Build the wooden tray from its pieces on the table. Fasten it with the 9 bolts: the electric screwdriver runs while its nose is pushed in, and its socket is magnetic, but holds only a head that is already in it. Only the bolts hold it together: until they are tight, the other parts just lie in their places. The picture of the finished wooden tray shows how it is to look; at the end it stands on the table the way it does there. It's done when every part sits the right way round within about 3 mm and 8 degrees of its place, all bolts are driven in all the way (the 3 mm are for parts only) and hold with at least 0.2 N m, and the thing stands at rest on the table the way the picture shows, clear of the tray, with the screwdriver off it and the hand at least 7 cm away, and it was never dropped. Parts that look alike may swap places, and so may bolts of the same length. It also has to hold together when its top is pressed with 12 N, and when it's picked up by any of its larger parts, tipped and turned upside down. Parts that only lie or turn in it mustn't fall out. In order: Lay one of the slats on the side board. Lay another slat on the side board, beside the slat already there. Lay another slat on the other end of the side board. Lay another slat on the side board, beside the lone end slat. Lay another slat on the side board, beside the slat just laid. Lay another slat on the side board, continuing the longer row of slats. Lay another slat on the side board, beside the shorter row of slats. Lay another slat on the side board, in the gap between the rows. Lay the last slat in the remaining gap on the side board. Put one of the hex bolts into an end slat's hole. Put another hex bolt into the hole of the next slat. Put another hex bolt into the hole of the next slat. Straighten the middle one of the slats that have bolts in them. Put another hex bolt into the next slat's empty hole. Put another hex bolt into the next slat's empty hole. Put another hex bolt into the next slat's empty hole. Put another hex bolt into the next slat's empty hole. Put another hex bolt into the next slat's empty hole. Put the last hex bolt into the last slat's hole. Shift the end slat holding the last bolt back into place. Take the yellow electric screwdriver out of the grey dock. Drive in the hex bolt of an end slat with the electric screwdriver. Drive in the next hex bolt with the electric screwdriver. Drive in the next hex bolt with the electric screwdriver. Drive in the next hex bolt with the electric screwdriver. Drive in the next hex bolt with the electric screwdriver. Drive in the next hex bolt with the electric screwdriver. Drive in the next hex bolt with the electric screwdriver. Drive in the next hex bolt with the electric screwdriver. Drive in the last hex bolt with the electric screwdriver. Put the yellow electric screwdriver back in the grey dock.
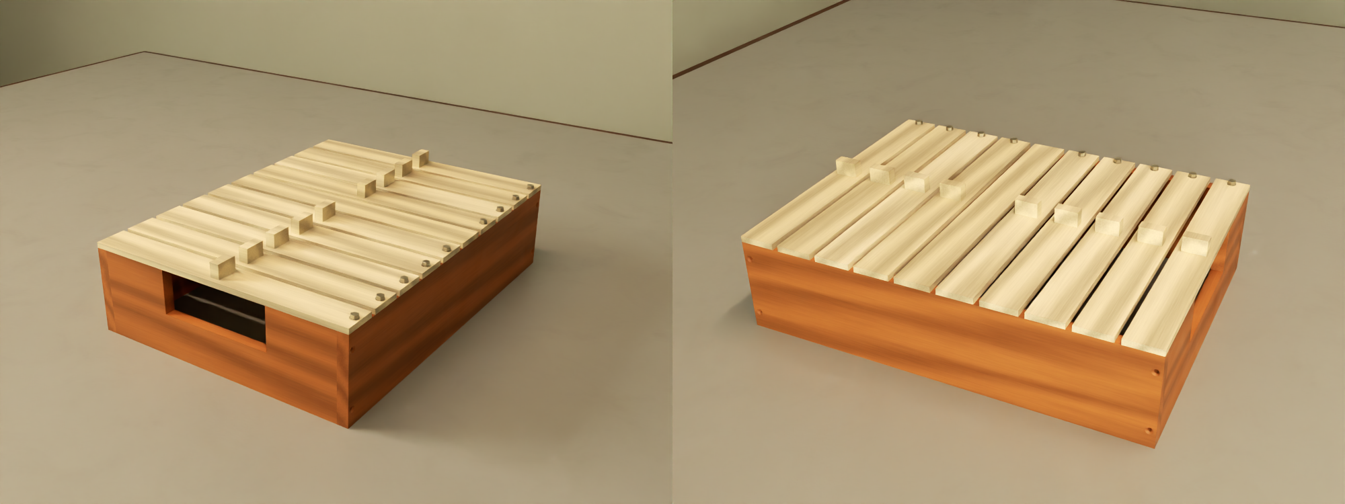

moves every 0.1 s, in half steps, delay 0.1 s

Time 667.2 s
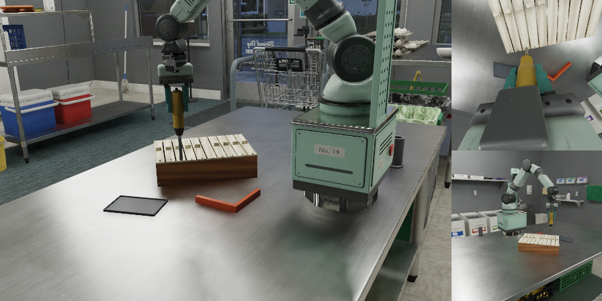C518 R465569564500600501599500517037e525459547

hold
hold
hold
hold
hold
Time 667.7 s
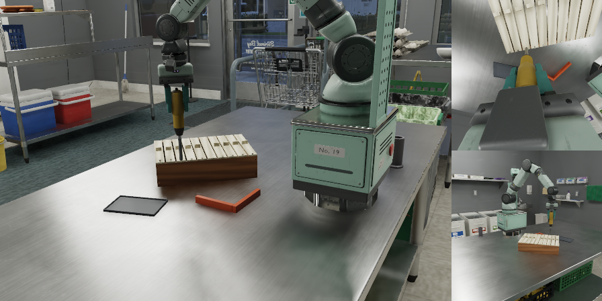C518 R465569564500600501599500517037e525459547

hold
hold
hold
hold
hold
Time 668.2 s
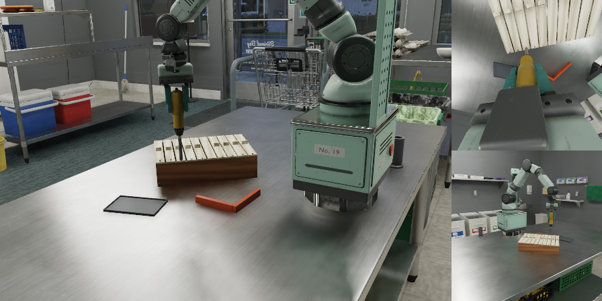C518 R465569564500600501599500517037e525459547

hold
hold
hold
hold
hold
